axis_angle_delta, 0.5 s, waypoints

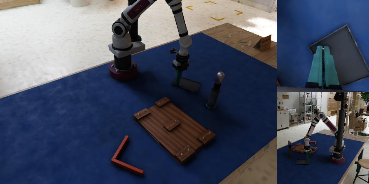R 266 199 20, -1 -5 -100, 16 99 -5, 2. Camera 923 -510 741, -63 42 -65, 55 83 1

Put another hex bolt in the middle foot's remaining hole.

position: 0.4 -0.3 1.3; rotation: 0.13 -0.99 0.06 0.5; gripper: 0.0
